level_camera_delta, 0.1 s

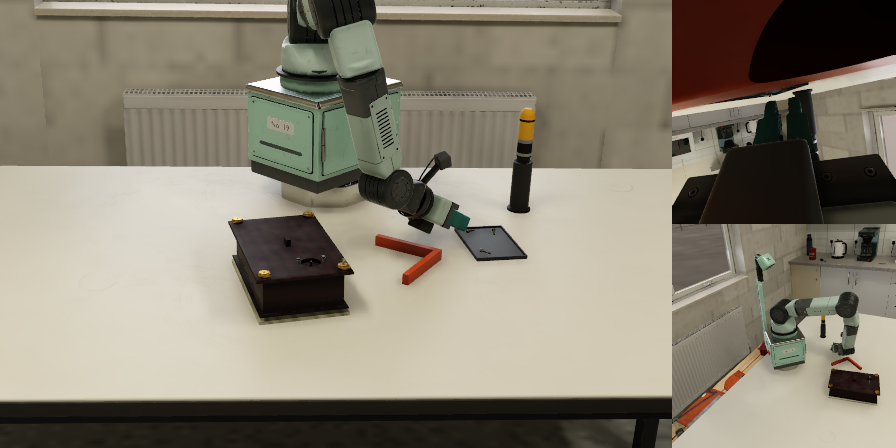R 246 674 1691, 66 50 55, -64 0 77, 11. Camera 710, 1 38 93, 100 -2 0

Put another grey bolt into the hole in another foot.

R503501503
